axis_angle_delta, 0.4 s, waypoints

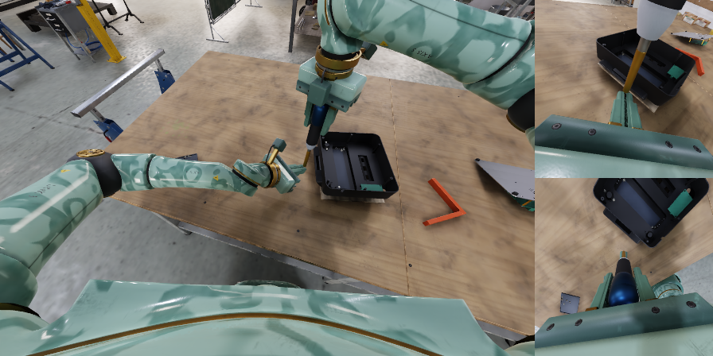R 489 -96 252, 0 0 -100, -62 -79 0, 35. L 481 -85 82, 49 -72 -49, -83 -57 1, 2. Base. Head 3 58. Camera 161 3 536, 53 2 -85, 5 -100 0

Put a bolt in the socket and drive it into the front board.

right position: -0.1 0.0 -0.1; rotation: -0.81 0.51 -0.30 0.3; gripper: 2.5
left position: -0.1 0.0 0.1; rotation: 0.14 -0.98 0.13 0.5; gripper: 1.7
base: 0.0 0.0 0.0
